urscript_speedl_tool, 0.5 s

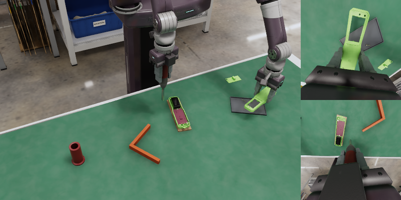R 54 700 853, 1 100 1, -81 1 -59, 32. L 482 846 908, 1 100 1, -67 0 75, 50. Base. Camera 1682, 1 69 72, 100 -1 0

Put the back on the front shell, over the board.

speedl(in_tool([-0.122, 0.064, -0.020, -0.01, 0.00, 0.66]), a=5) # right
rq_move(195) # right
speedl(in_tool([0.137, 0.049, 0.000, 0.00, 0.01, 1.02]), a=5) # left
rq_move(133) # left
set_base([0.000, 0.000, 0.000])
